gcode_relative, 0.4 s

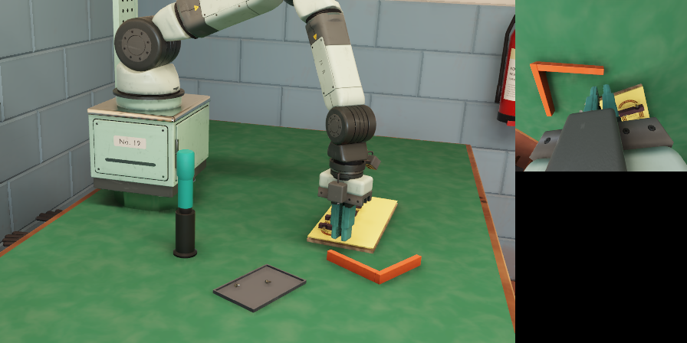R 479 -193 50, 0 0 -100, -94 33 0, 10. Camera 577 -1385 552, -21 93 -31, 97 24 4

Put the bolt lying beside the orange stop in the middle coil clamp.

G91 G1 X-30.6 Y-53.8 Z11.9 A0.2 B-0.1 C-22.9 S8.0
